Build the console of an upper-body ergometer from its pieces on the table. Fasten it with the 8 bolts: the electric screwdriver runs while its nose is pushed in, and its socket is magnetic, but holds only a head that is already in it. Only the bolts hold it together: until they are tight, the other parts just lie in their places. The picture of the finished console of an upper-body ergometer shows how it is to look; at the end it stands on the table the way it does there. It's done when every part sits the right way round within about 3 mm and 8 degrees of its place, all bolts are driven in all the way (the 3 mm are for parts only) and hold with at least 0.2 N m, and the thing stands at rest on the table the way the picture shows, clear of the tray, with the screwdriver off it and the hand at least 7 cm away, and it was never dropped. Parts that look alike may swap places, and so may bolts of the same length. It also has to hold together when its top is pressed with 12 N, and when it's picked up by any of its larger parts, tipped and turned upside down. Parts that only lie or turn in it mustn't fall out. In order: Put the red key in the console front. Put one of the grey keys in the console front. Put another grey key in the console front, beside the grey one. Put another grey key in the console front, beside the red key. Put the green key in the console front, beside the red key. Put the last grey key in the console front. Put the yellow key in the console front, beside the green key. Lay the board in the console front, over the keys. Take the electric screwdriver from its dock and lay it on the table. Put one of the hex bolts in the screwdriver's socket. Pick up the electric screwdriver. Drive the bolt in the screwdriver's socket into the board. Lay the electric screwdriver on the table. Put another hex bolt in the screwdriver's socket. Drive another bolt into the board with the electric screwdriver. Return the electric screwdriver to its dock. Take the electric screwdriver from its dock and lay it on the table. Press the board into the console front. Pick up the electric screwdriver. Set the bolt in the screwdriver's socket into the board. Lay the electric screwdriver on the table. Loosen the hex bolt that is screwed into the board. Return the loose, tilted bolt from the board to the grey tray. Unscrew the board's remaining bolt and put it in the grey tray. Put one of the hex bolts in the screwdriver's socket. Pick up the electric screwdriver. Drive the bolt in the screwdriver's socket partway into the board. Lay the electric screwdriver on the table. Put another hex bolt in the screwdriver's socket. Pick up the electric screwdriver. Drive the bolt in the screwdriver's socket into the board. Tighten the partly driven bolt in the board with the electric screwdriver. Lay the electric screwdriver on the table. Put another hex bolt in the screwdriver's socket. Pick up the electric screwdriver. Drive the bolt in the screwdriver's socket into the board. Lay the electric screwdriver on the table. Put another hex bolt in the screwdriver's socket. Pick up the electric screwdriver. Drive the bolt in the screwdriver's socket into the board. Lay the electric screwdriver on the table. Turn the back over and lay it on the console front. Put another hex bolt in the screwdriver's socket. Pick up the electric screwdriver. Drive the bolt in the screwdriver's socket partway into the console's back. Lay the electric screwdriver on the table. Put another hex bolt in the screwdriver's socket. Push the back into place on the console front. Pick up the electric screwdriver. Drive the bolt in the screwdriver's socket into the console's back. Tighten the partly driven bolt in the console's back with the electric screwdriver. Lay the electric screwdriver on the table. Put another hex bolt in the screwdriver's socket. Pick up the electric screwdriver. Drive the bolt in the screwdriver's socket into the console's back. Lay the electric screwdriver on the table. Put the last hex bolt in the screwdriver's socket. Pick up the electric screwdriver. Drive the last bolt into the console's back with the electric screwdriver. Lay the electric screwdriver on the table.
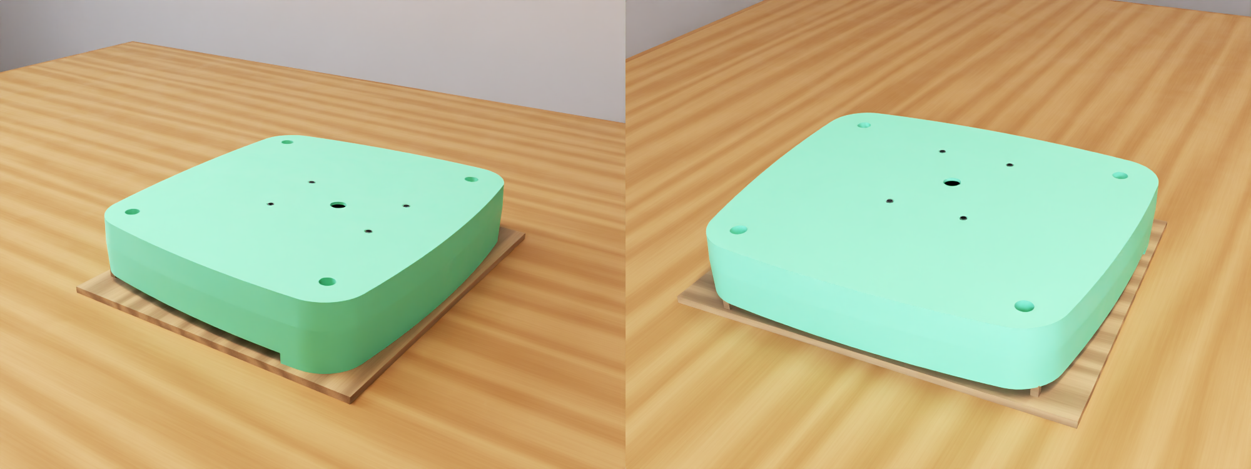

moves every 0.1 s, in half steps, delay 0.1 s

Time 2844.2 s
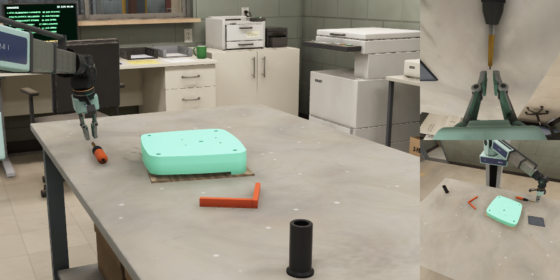C513 R404609721503598522410512459013e395547685

R537490397478510504508
R543496380474510506500
R544500376472510506500
R537500396477508507504
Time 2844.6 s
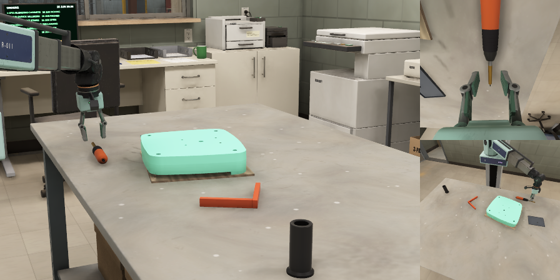C513 R409606705502599511408506462044e401543676

R527500421483508505500
R518500452488504503500
R508502477494502500500
hold
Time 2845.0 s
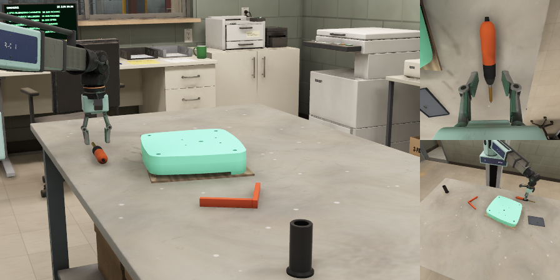C513 R415606689499600499406498466048e406542667

hold
hold
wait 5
R501504502
R501512502
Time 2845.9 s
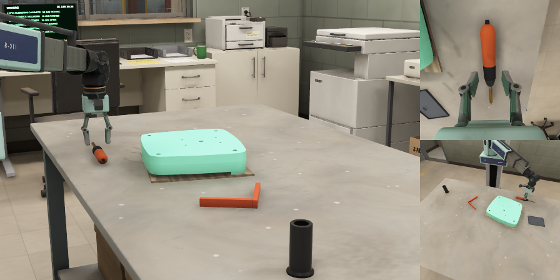C513 R415606689499600498406498466048e407543667

R501524504
R501534502
R501540502
R500536500
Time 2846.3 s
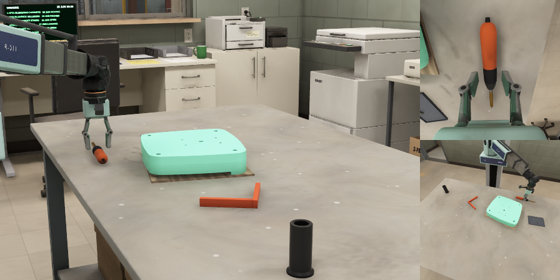C513 R415610689499600498406498466048e407546668

R498528501
R498516501
hold
hold
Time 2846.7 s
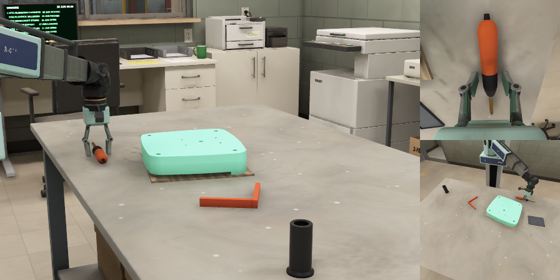C513 R415615690499600498406498466048e407550668

R500500500500500500460
R500500500500500500460
R500500500500500500460
hold
R500500500500500500490
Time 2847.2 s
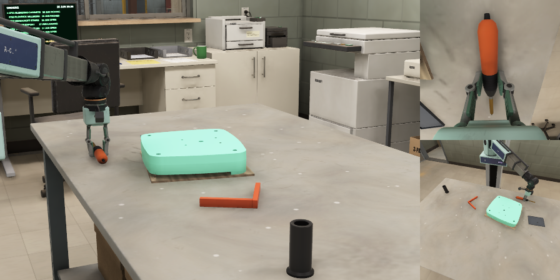C513 R415615690499600498406498466030e407550668

R502500499500502500490
R502500499500502500490
hold
hold
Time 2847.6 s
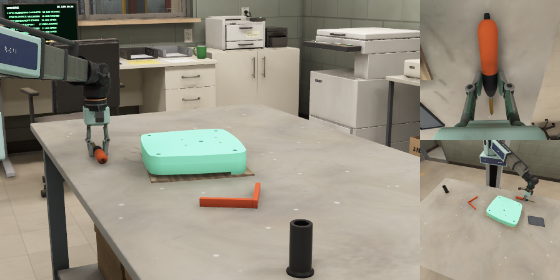C513 R415615690498600498406498467030e407550668

hold
R500500500
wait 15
R501492502
R501474502
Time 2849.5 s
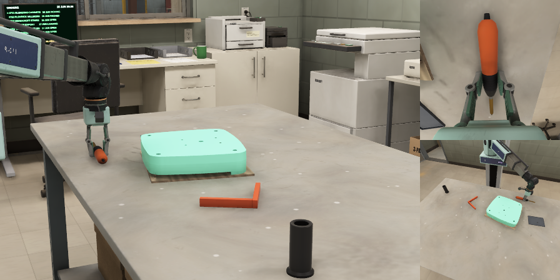C513 R415615690499600498406498467030e407550668

R501446502
R502414499
R501392497
R501376497
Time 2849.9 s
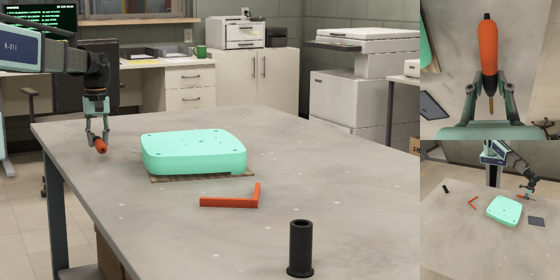C513 R415605690499600498406498467030e407544668

R501370497
R502366499
R507372497497498497500
R517384493493498494500
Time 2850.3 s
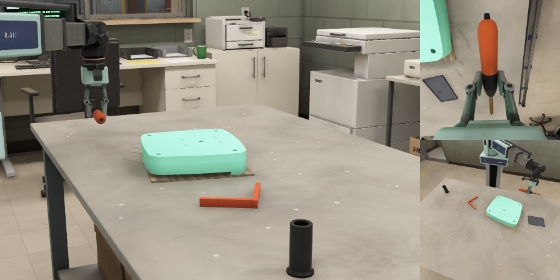C513 R416583689499600498406498467030e407525667

R534404487489494489500
R551424478483492485500
R571444468475488480500
R591462458468486472500
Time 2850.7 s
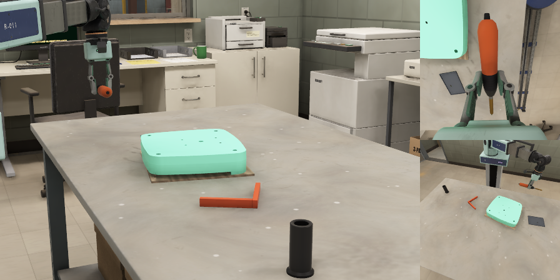C513 R422567687506599491407502463030e409510668

R604476453462482468500
R613486447458480463500
R617490443455478462500
R621492442455478462500
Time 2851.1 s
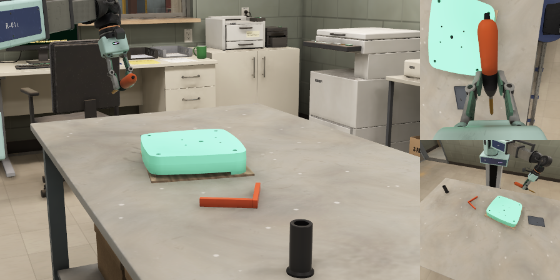C513 R441562678526592472413510452030e414508672

R623492441455478462500
R625492440455478462500
R627494440454478460500
R627494440454478460500
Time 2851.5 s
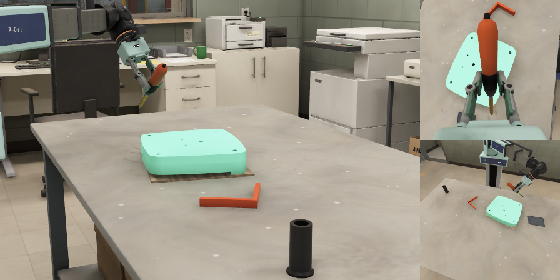C513 R463560668550574455423514438030e421516672

R624496443454476460500
R620496445453476462500
R618496445455476462500
R620496445455476462500
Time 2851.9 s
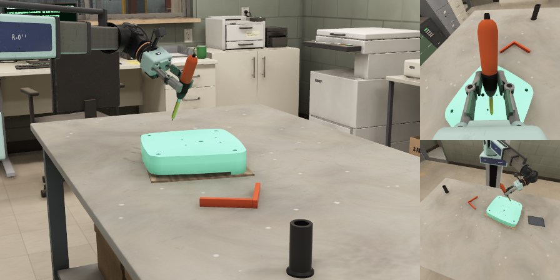C513 R485559658571546447435512425030e429528668

R622496444454476460500
R620494445455476462500
R608502451459480467500
R586516462468484474500
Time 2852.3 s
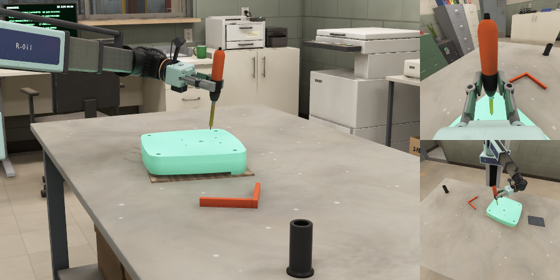C513 R506557649585514449448504415030e440543659

R557532476478488483500
R530542488489492489500
R511538496
hold
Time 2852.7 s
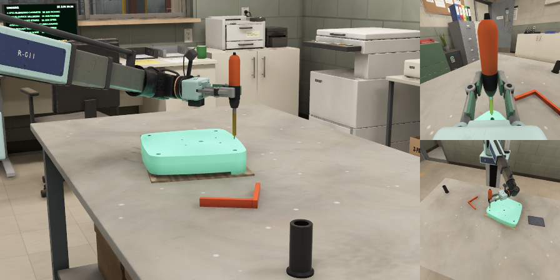C513 R515562645589499454454499411030e448555652

hold
hold
hold
hold
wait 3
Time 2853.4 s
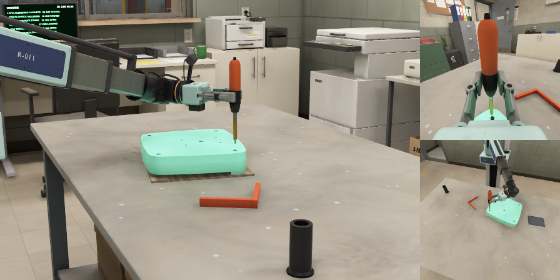C513 R516564645589499454454499411030e448558652

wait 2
R500502500
R498508501
R498512501
R498512501
R500512500
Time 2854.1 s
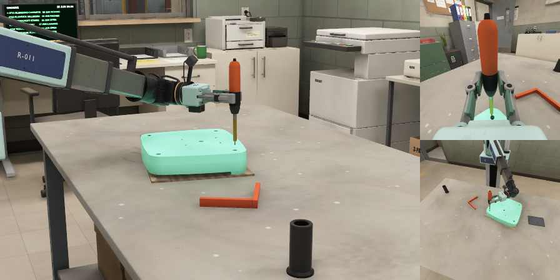C513 R515565645589499454454499411030e448559652

R500512500
R500512500
R500512500
R498512501
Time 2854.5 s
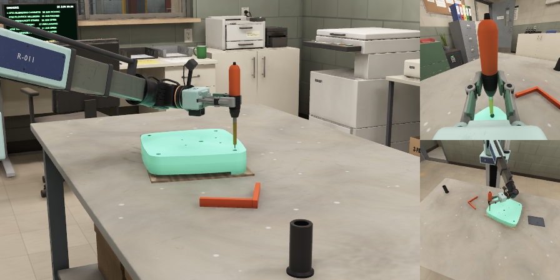C513 R515568645589499454454499411030e448561652

R498514501
R498514501
R499514498
R499512498
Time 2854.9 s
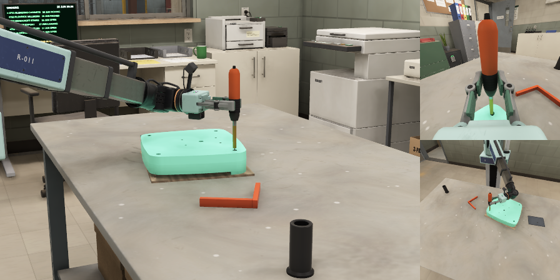C513 R515570645589499454454499411030e448564652

R499512498
R500512500
R501510502
R500496500
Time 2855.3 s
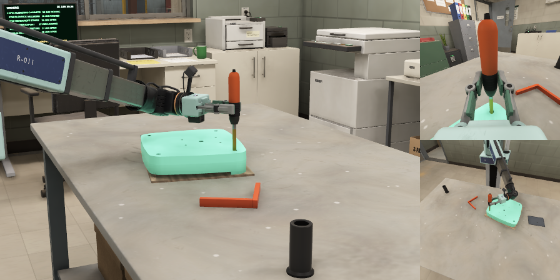C513 R515573645589499454454499411030e448566652

R500490500
hold
hold
hold
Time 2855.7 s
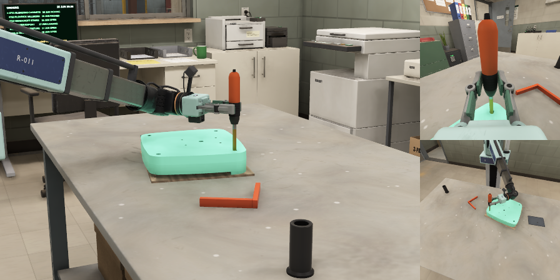C513 R515572645589499454454499411030e448565652

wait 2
R500502500
R499506498
R499508498
R499506498
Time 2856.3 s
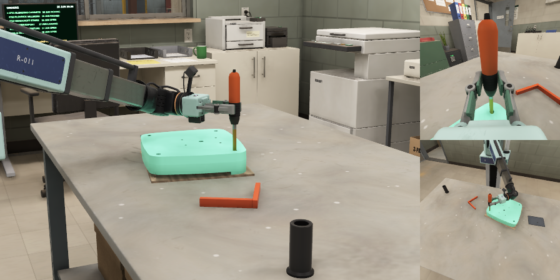C513 R515573645589499454454499411030e448566652

R502504499
R502504499
R502506499
R500506500
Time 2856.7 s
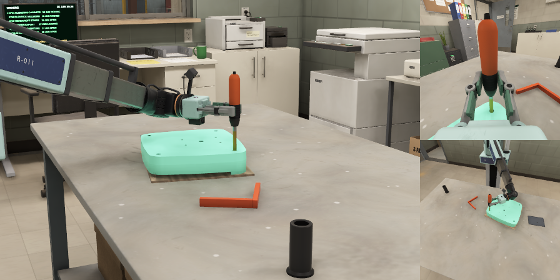C513 R515574645589499454454499411030e449567652

R500506500
R500504500
R500504500
R500504500
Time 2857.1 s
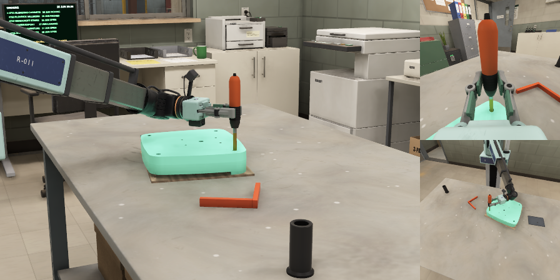C513 R515575645589499454454499411030e449568652

R500504500
hold
R500500500
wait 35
R500502500
hold
R500504500
hold
R500506500
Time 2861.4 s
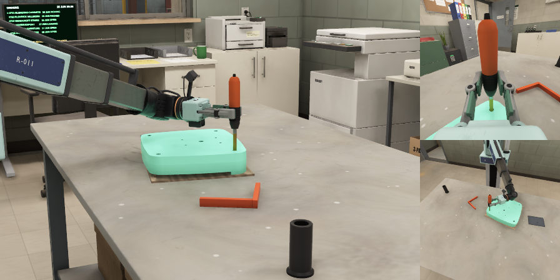C513 R515575645589499454454499411030e449568652

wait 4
R501504502
hold
R501506502
hold
